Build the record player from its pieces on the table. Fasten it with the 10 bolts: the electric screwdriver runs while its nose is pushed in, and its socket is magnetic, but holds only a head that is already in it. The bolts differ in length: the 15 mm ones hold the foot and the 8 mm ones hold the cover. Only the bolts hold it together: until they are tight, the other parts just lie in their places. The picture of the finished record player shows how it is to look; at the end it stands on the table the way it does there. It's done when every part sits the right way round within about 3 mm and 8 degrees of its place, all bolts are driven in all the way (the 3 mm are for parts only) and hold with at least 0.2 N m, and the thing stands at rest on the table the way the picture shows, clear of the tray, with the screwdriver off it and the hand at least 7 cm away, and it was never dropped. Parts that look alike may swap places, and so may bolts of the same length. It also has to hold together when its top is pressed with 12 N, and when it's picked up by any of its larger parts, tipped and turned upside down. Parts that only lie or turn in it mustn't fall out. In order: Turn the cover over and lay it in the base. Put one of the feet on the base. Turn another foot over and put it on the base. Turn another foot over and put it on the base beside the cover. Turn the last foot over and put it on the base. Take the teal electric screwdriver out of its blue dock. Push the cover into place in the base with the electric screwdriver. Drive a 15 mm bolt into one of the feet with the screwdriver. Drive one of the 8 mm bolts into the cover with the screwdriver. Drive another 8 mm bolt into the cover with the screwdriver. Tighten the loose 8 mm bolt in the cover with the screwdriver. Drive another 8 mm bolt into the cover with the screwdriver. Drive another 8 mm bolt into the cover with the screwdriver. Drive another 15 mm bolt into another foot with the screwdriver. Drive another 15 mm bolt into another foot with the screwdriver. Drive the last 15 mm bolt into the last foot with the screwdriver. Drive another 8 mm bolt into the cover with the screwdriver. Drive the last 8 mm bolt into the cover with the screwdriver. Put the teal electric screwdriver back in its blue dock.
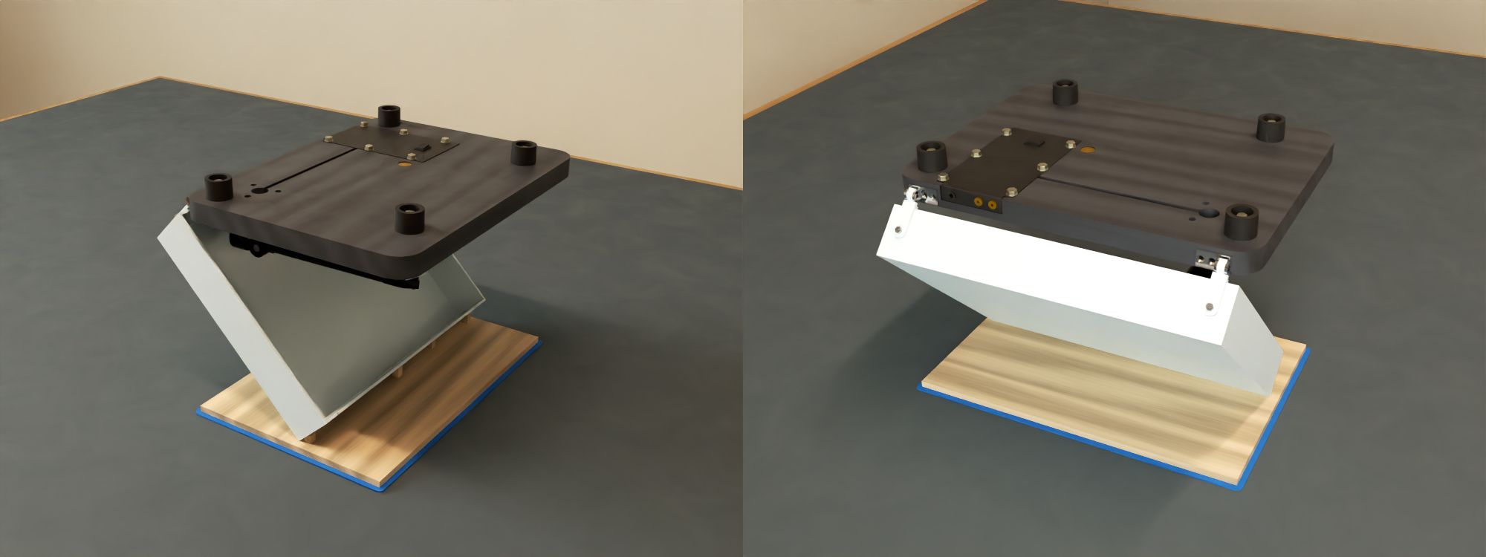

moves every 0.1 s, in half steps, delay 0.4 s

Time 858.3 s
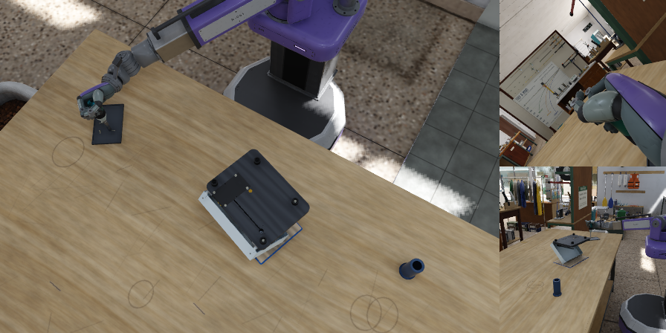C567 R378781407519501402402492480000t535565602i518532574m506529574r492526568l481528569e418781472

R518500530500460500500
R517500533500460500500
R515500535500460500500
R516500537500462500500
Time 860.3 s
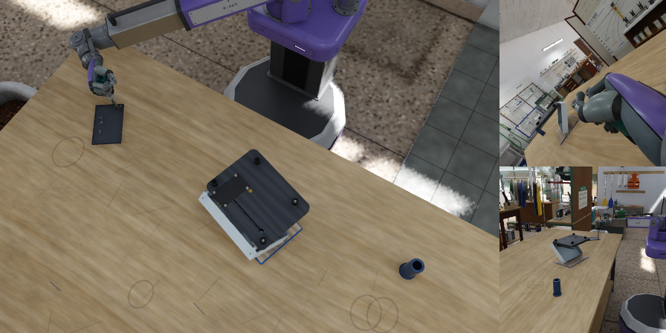C567 R395781435592503462462492408000t534565602i518532574m506529574r491526568l481528569e383781486

R500490500l502500483
R499488496
R495492489506504499500t499502499
R490494478512506497500
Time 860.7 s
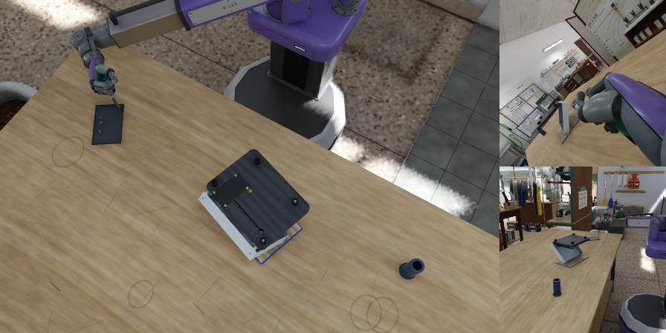C567 R396781436592502462462491408000t534565602i518532574m506529574r491526568l481528569e384781487

R485498465519510493500
R478502456526514489500
R474508449534518487500r501500496
R472512447534518489500
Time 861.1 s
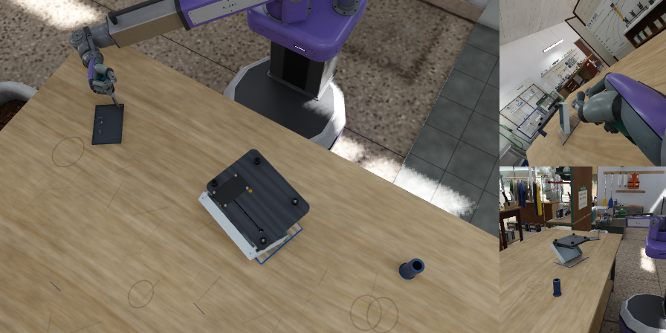C567 R395780435592501461461493408000t534565602i518532574m506529574r491526568l481528569e384780486

R470516448536520489500
R469518452536520487500
R470520456534520487500r500500496
R468524455534518487500
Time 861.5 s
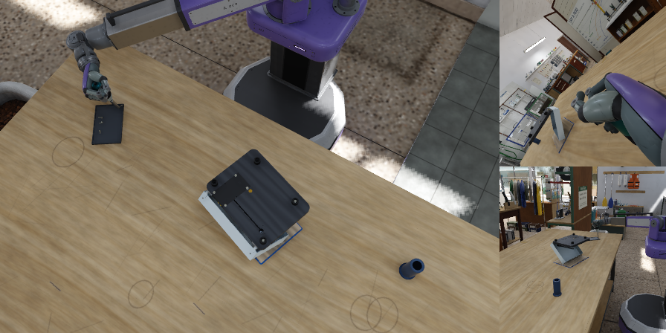C567 R391781427589502454454511412000t534565602i518532574m506529574r492526568l481528569e384776481

R464528458536518489500l501499483
R465530459536518489500
R466532465536520489500r499500496
R467536469536520489500
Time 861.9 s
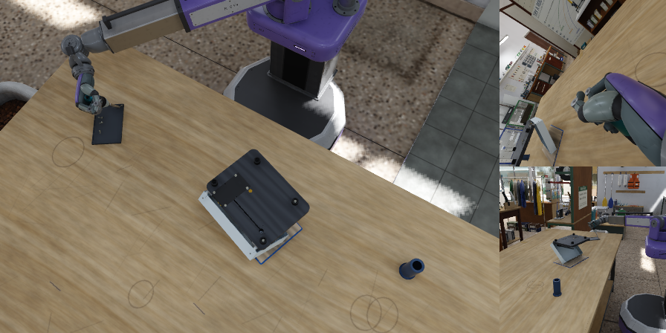C567 R384785417583505444446535424000t535565602i518532574m506529574r492526568l481528569e382773475

R466540474536520487500l502500483
R467542477534518487500
R466546480534518487500t498502498
R466548482536518489500
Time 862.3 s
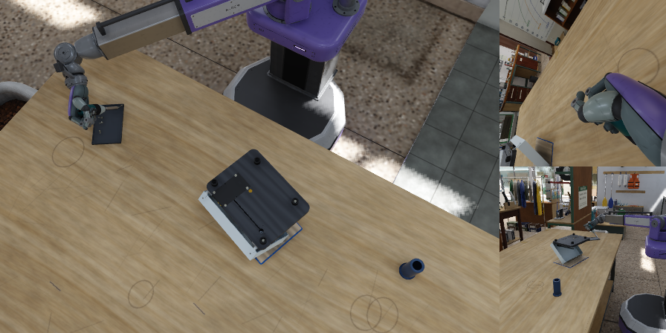C567 R377792408576512437443557441000t535565602i518532574m506529574r492526568l480527569e379770467

R467548486534518489500r500500496
R473544492532516490500t498502499
R481536497527512491500
R490522501517508496500t498502500
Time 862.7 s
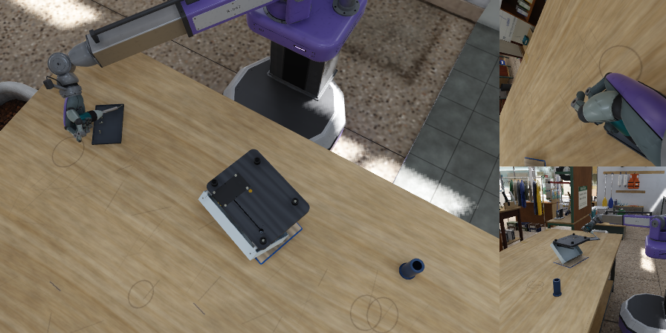C567 R369801403570519431443574464000t534565602i518532574m506529574r491526568l481528569e375771459

R496510501
R500500502504500501500
hold
hold
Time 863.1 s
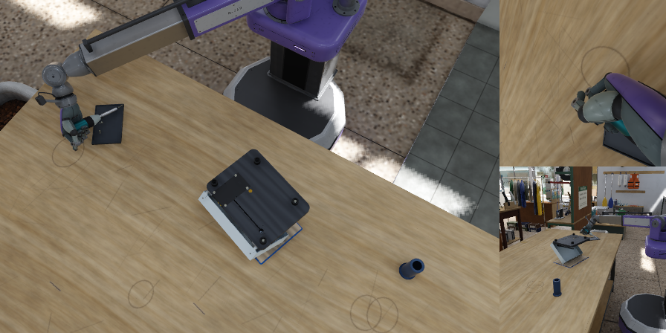C567 R363811401564528429447584486000t534566601i518532574m506529574r491526568l481528569e371772453

hold
hold
Rl502500482
hold
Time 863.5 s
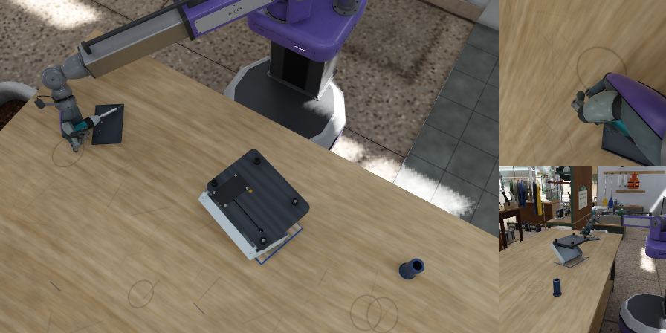C567 R363813401563530429448584489000t534565602i518532574m506529574r491526568l481528569e370773452

Rr501500496
hold
hold
hold
Rt499502499r500500496
hold
Rr499500496
Rl502499482
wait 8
R505496503499498494500
R509494504495494489500t499502498
R511494503493492487500
R509494504493492487500
R507498504
R505500505t499501500
